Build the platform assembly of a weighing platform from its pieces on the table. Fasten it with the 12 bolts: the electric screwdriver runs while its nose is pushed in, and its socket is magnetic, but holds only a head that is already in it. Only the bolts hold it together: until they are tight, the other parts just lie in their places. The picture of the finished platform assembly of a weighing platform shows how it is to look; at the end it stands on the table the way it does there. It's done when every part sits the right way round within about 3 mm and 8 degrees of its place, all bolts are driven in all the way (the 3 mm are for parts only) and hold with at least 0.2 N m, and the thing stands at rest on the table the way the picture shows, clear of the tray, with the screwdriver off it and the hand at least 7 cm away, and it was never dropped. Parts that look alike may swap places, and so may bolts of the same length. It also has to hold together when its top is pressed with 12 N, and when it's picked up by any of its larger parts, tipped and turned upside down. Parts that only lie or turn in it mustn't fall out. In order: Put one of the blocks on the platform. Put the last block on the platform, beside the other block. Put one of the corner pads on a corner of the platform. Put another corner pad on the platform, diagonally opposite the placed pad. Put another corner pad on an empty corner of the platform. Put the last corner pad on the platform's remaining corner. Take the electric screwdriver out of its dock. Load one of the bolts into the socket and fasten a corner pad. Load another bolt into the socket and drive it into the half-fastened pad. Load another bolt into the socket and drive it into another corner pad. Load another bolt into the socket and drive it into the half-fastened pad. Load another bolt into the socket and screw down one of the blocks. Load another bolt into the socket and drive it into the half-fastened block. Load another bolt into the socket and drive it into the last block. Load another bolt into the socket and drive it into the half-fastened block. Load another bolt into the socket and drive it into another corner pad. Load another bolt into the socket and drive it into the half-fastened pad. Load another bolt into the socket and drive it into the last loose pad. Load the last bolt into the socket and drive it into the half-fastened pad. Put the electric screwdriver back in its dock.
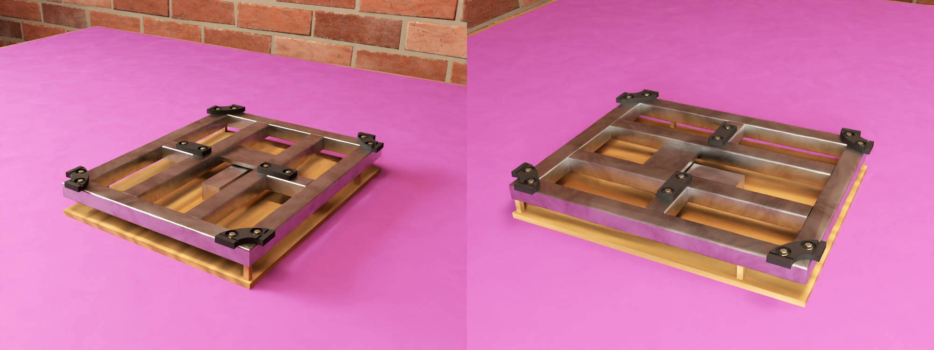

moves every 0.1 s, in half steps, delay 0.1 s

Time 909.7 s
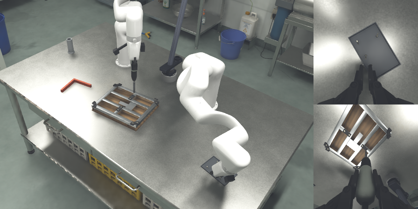C541 R479749611500600498485502599031e460669715 L583798474491590542598501520011e549726545

R494506500 L500502508
R492510500 L497506519
R491512498 L492510533e466502521
R493510498 L492512539
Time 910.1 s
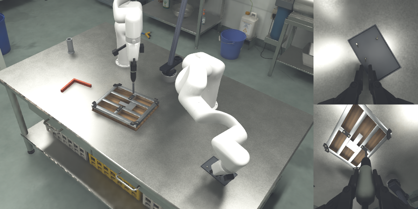C541 R478751611500600498485502599031e460669715 L582799477491590542598501520011e547726546

R496508499 L492514539
R500504500 L495514530
R502504501 L494514518500500500500
R502504501 L498514509
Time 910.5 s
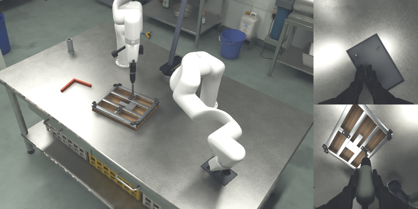C541 R477752611500600498485502599031e460669715 L581802485491591541598501520011e540726551

R501502502 L499512502
R500502500 L498510501
L500508500
L502508499
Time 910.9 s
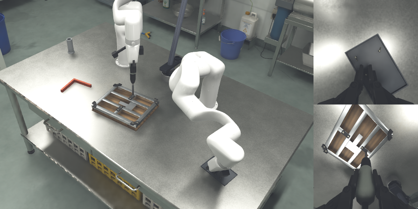C541 R478753611500600498485502599031e460669715 L580804485491591541598501521011e539727552

R500498500 L502506499
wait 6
L500504500
L500506500
L500508500
hold
L500508500500500500495
L500508500500500500495
L500508500500500500495
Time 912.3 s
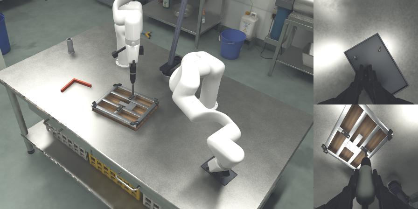C541 R478753611500600498485502599031e460669715 L581805485491590542598501521011e539727551

hold
hold
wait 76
R500500500
R500504500 L501504502
